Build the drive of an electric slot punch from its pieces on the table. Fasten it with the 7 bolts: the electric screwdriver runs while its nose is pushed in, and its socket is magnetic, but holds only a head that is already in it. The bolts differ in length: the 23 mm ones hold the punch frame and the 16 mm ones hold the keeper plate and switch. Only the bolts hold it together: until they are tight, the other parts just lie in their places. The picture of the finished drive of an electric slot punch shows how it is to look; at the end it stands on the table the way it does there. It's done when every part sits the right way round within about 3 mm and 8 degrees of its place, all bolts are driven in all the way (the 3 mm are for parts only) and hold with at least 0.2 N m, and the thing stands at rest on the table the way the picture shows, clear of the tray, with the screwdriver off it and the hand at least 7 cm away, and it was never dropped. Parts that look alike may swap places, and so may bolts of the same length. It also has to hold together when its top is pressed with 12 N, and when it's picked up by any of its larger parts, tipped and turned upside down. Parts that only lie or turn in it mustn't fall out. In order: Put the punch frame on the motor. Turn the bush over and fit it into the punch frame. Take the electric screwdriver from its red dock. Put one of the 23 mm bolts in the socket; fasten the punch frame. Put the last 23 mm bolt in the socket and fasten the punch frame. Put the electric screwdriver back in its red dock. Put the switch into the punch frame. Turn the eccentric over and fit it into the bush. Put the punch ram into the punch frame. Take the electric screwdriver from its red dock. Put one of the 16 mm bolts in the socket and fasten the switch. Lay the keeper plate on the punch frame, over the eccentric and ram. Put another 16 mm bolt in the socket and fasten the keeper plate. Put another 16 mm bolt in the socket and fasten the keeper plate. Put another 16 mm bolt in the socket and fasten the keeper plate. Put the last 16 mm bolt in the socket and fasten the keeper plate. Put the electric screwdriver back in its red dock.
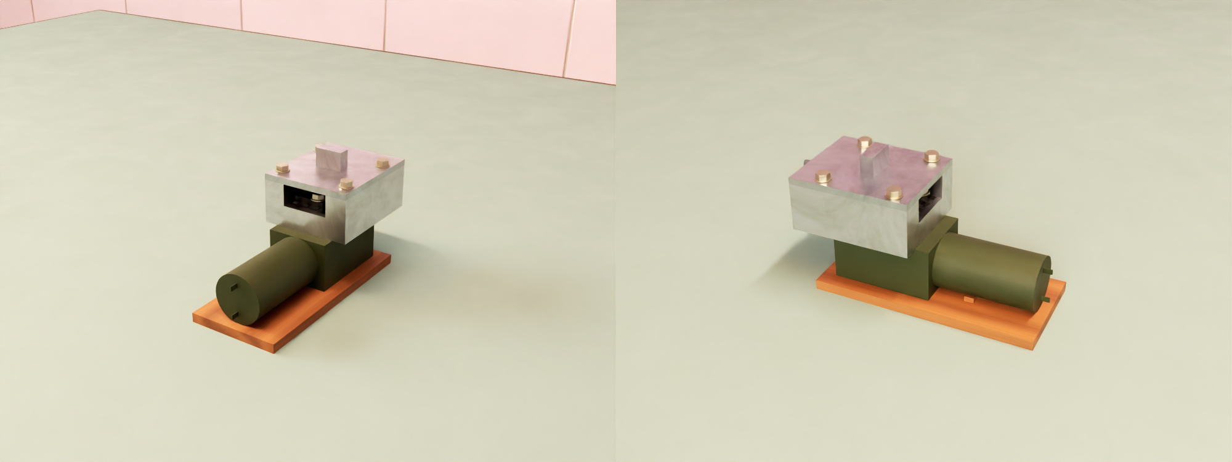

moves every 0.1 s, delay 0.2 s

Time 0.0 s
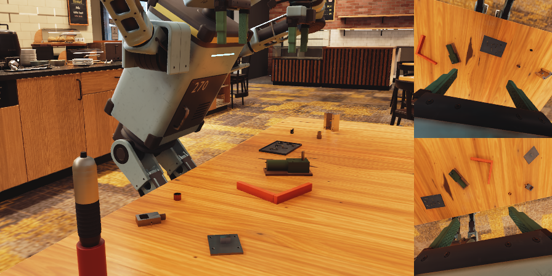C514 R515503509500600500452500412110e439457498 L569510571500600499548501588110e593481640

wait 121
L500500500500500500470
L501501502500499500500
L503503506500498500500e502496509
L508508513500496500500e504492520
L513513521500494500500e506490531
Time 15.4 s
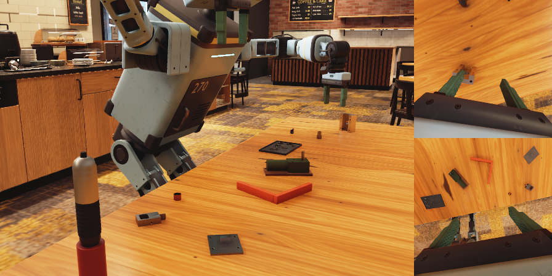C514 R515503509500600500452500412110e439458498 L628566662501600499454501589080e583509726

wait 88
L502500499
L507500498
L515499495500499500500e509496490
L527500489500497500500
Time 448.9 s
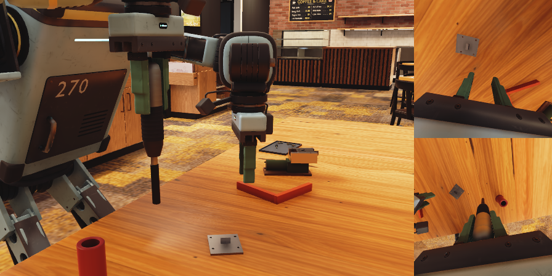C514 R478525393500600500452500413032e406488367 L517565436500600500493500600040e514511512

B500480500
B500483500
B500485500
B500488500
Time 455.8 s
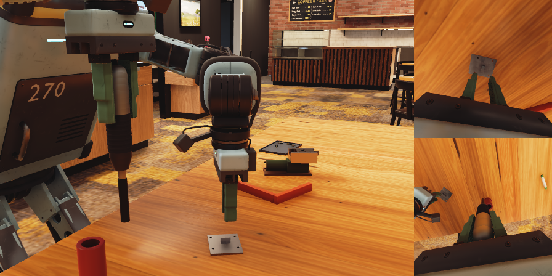C514 R471524380500600499452500413032e400488356 L508580422500600500492500600026e504520499

L498517499
L499512500
L500508501500499500500e499500499
L500505501
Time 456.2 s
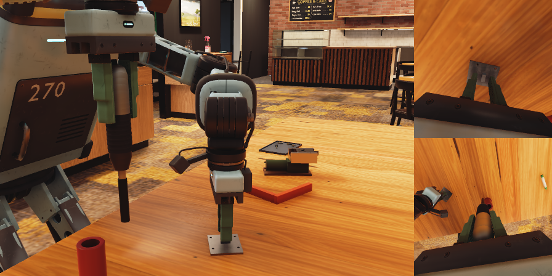C514 R471524380500600499452500413032e400488356 L507588422500600500492500600026e503523498

hold
hold
L500500500500500500474
hold
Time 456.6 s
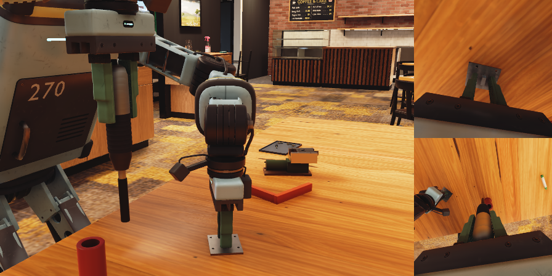C514 R471525380500600499452500413032e400488356 L507590422500600500491500600026e502523498

hold
hold
hold
hold
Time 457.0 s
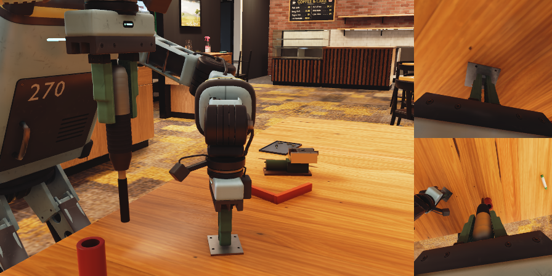C514 R471524380500600499452500413032e400488356 L507590422500600500491500600007e502523498

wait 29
L500499500
L500497500
L500491500
L501483500
L504480507500498500500
L511482520500493500500
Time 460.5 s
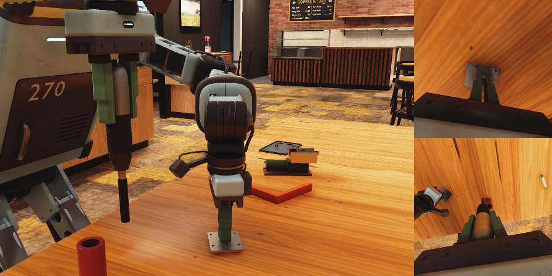C514 R471524380500600499452500413032e400488356 L507586422500600500491500600007e503522499

L518486532500488500500
L522489540500485500500e522496539
L523492544500483500500
L523493544501482501500
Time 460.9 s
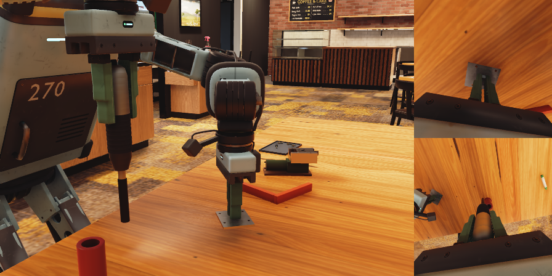C514 R471524380500600499452500413032e400488356 L514580434500600500475500597007e512519512

L523494544501482501500
L523494544500483500500e512496542
L524494545500483500500
L524493545500482500500
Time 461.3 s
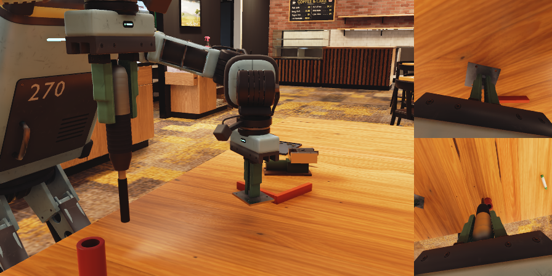C514 R471525380500600499452500413032e400488356 L525577454500600500450500587007e518519531

L523492544500482500500
L522494542501482500500e501494537
L522495541501482500500
L523495542500483500500
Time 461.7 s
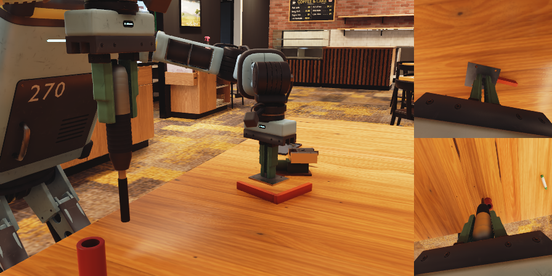C514 R471524380500600499452500413032e400488356 L535574473500600500428500569007e520517549

L524495543500483500500
L525493544500482500500e495492533
L525493546500482500500
L525493548500483500500
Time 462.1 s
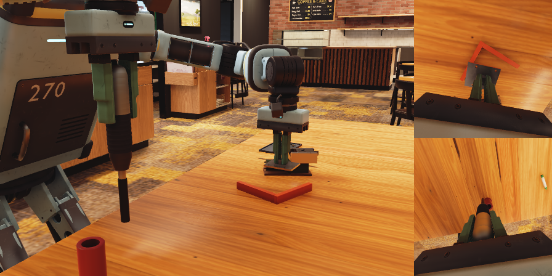C514 R471524380500600499452500413032e400488356 L546572492500600500412500547007e518515564

L524494547500483500500
L524493545500482500500
L523493540501483500500e494491519
L519495535501486500500
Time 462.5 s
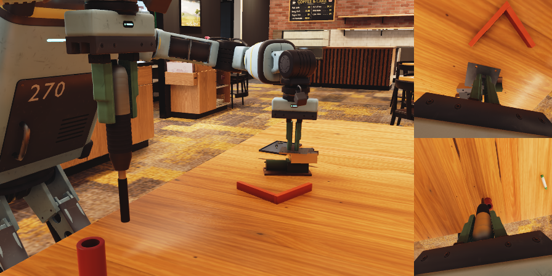C514 R471524380500600499452500413032e400488356 L557569512500600499402500522007e515513577

L514496526500490500500
L508497516500494500500
L504499507500497500500
L501500502
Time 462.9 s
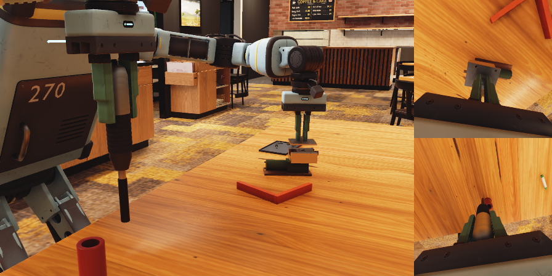C514 R471524380500600499452500413032e400488356 L564568524500600500400500506007e513510582

hold
L500499500
hold
hold
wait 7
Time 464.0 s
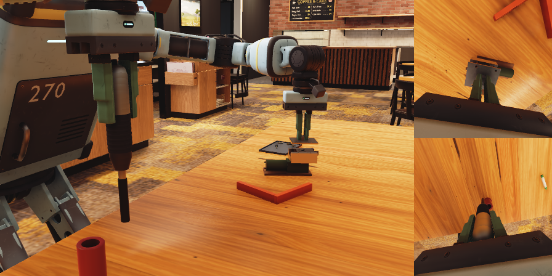C514 R471524380500600499452500413032e400488356 L564568525500600500400500505007e513510582

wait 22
L500500500
L500502500
L500504500
L499506500
L499508500
L499509499
